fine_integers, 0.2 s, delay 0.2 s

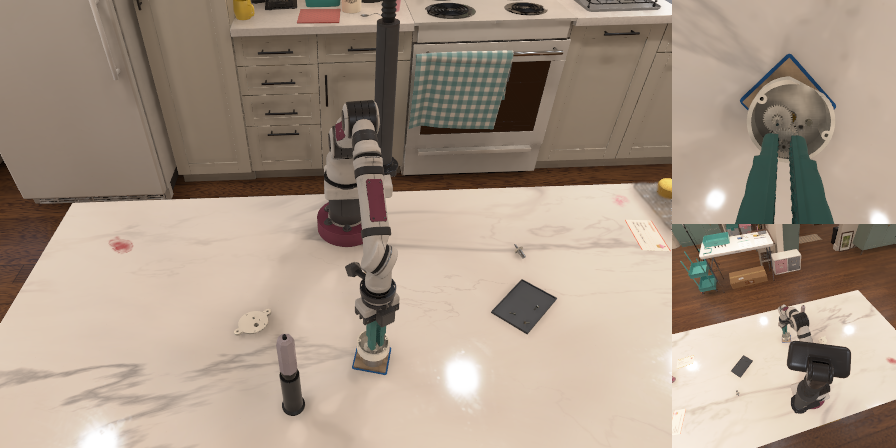R 469 40 80, 0 0 -100, -46 89 0, 9. Camera 1133 -48 964, -77 1 -64, 3 100 -2
46945,3951,7953,-7400,30479,31,869

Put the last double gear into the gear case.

46945,3951,7553,-7400,30477,29,44
